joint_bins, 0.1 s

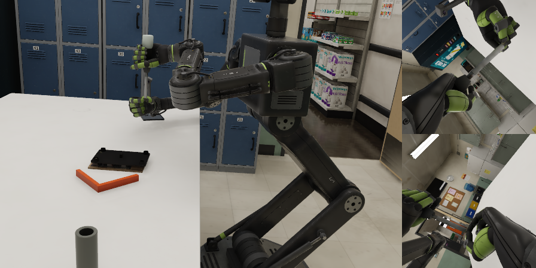R joints 15 42 -28 95 153 -47 -3, 437 -115 163, -29 91 29, 95 31 -1, 0, tips 17 40 106, 19 53 108, 7 45 64, -10 42 58, -22 41 52. L joints 76 0 -78 111 -2 -97 -22, 498 -92 305, 92 40 -5, -38 90 19, 0, tips 35 -63 103, 20 -37 69, 6 -36 70, -9 -30 67, -22 -29 65. Torso joints 344. Base. Camera 553 1269 507, -22 -92 -31, -98 21 7

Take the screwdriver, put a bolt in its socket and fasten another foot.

128 128 128 129 128 129 128 0 128 128 128 128 128 128 128 128 128 128 128 128 128 128 128 128 128 127 129 127 127 128 0 128 128 128 128 128 128 128 128 128 128 128 128 128 128 128 128 128 128 128
